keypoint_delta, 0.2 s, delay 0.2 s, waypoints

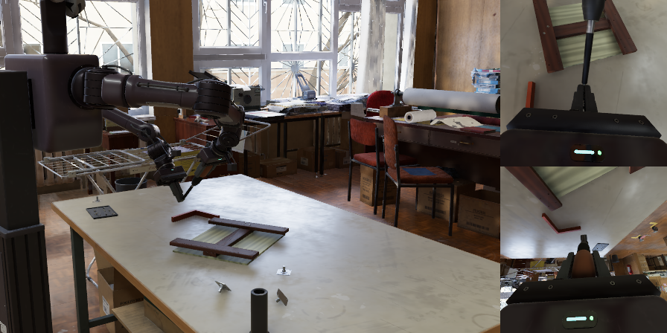R -165 419 1856, -48 71 51, -72 0 -69, 35. L -258 539 1953, 44 78 -45, -72 0 -70, 2. Base. Camera 651, 0 21 98, 100 0 0

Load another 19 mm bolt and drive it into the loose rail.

R500500499475499477525499524 L500499502502499501495499495 B500500500
